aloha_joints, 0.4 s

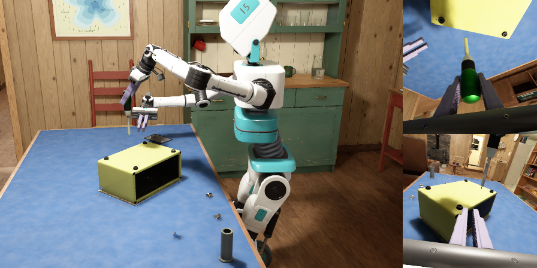R joints 54 21 -42 51 119 -76 92, 593 -30 194, 1 97 -25, 100 0 4, 11. L joints 111 30 -92 82 86 -75 41, 635 115 371, 52 -13 -84, 24 97 0, 38. Torso joints 367. Base. Camera 288 1880 829, 0 -95 -33, -100 -1 1
[1.934, 0.515, -1.612, 1.438, 1.505, -1.312, 0.712, 0.29, 0.944, 0.373, -0.730, 0.885, 2.080, -1.322, 1.605, 0.08, 0.367, 0.000, 0.000, 0.000]

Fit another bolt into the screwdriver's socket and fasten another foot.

[1.917, 0.580, -1.625, 1.245, 1.542, -1.286, 0.484, 0.00, 0.972, 0.579, -0.802, 0.999, 1.985, -1.401, 1.575, 0.07, 0.365, 0.000, 0.000, 0.000]
